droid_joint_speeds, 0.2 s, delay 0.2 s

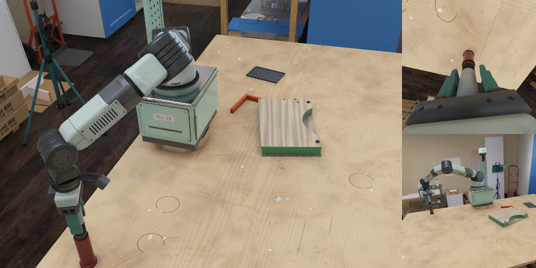R joints 63 66 -56 81 58 64 25, -36 -602 922, 0 0 -100, 44 -90 0, 48. Camera 557 -1236 1749, -30 76 -58, 94 34 -5

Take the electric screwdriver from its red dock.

[0.00, 0.00, 0.00, 0.00, 0.00, 0.00, 0.00, 0.91]
